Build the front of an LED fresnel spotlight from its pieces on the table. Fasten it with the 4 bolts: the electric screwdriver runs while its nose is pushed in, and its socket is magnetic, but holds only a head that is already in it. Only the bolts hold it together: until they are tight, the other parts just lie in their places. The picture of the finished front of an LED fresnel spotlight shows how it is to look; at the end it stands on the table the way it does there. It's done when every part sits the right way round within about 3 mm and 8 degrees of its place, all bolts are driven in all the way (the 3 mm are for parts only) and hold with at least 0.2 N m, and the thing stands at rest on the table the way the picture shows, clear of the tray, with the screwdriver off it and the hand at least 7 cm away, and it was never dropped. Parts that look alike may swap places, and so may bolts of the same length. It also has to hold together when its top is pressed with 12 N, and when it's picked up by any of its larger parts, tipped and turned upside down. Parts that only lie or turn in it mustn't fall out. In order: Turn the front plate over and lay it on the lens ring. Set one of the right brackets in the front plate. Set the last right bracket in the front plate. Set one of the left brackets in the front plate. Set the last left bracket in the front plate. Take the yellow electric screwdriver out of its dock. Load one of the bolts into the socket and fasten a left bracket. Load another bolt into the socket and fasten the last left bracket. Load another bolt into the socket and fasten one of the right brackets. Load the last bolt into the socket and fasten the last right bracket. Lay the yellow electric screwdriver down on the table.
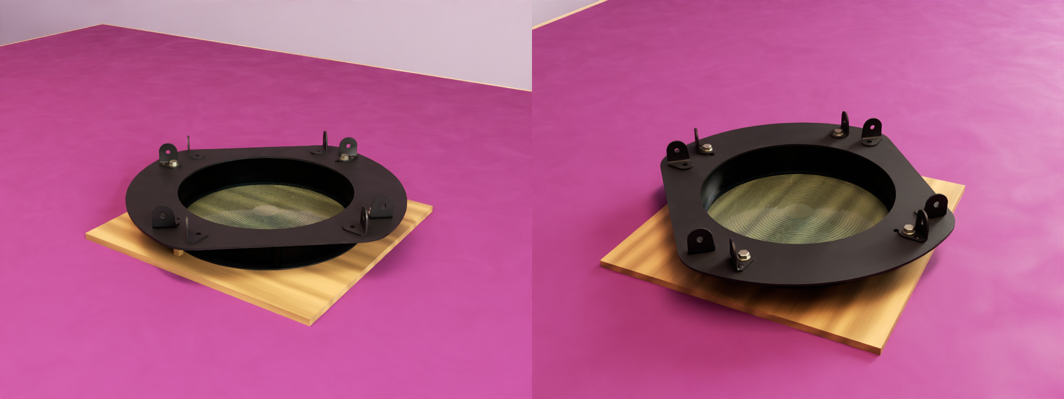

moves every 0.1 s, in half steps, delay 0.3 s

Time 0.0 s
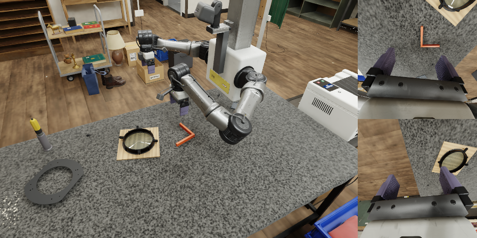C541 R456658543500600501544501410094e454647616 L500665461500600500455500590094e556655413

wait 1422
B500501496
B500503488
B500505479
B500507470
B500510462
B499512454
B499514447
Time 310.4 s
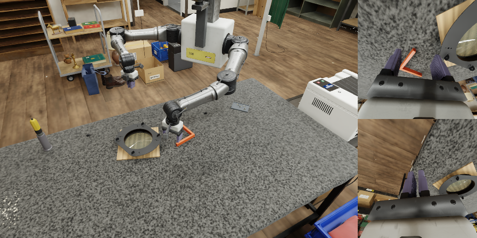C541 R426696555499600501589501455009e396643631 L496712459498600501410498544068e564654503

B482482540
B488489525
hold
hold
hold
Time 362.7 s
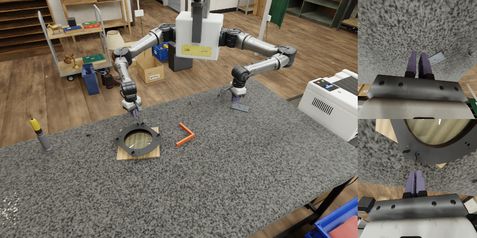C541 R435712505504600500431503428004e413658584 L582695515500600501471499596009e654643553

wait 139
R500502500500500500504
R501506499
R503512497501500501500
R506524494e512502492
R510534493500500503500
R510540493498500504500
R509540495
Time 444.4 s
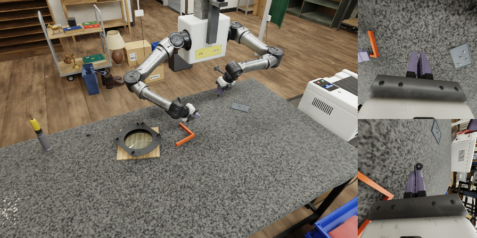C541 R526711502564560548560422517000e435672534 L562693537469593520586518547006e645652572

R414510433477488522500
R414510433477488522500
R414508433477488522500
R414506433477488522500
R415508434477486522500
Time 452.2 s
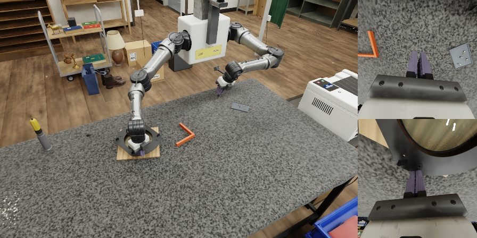C541 R451726442499600500569501572000e448665522 L562693537469593520586518547006e645653572

hold
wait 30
R500502500
hold
R500504500
hold
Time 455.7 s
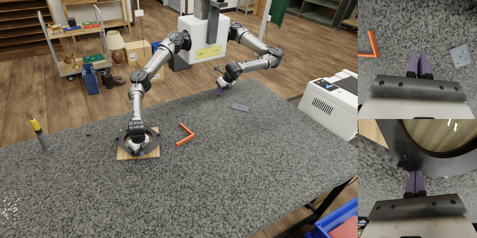C541 R451727442498600499569501572000e448665522 L562693537469593520586518547006e645653572

hold
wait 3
R500500500500500500514
R500500500500500500508
hold
hold
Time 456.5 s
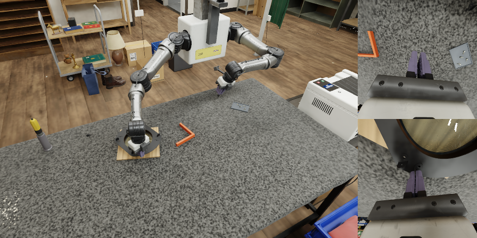C541 R451727442498600499569501572000e448666522 L562693537469593520586518547006e645653572

R500496500500500500497
R500484500500500500497
R500470500
R499460499
R499456499
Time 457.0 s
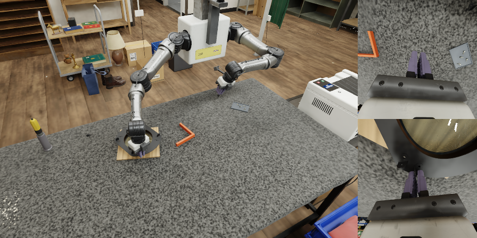C541 R451727442498600499569501572006e448666522 L562693537469593520586518547006e645653572

R501452499500500500507e486474502
R501456501
R500466500
R500480500
hold
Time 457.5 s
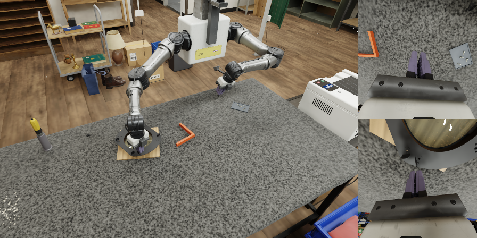C541 R451717442498600499569502572002e445661523 L562693537469593520586518547006e645653572

R500496500
hold
R500500500
hold
hold
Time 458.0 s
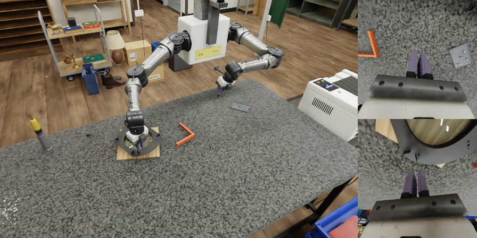C541 R451712442498600499569502572007e444659523 L562693537469593520586518547006e645653572

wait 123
R501500501 L501498501
R508500512500496500500 L506488503
R521502525500490500500 L513472505
R538504546501480501500 L522446512
R554504565500472503500 L529422516e525452512
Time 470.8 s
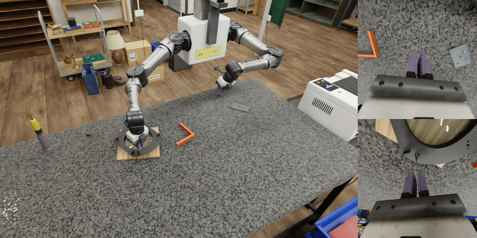C541 R451712442498600499569502572007e443659523 L562692538469593520586518547006e645653572

R566506575501466504500 L533408518
R572508578503464503500 L532412516
R573512580504464502500 L524436511
R571510581504464502500 L514458506
R570508582503462503500 L506482503
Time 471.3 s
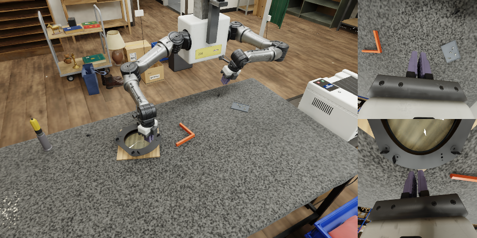C541 R463713456496600499552503586007e433657530 L568675541469593520586518547006e651644574

R570506580503462503500 L501492501
R569506581504464502500
R569506581504464502500
R569506581503464503500
R570506580504464504500
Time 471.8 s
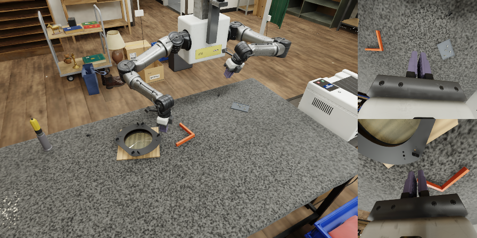C541 R481715477493600499521502598007e428657535 L571667542469593520586518547006e653639576

R572508578506464503500
R572508578506464503500
R572508578504464502500
R570506580504464502500e536522474
R570506582506464503500 Le500494500
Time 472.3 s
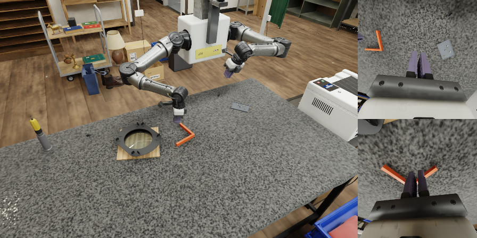C541 R499717498491600500489499599007e430660534 L571667542469593520586518547006e653639576

R571506581506464503500
R570506580506464503500
R569508581506464503500
R569506581506464503500
R571508581506464503500 L500500500
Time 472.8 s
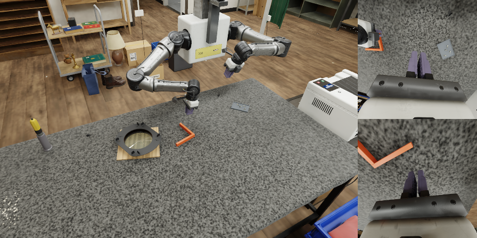C541 R517719519488599500458495591007e440666528 L571667542469593520586518547006e653638576

R571508581507464502500
R570510582507464502500e601522464
R569510581506464503500e610498459
R567508577506464503500e614494466
R570504577508464503500e621492476
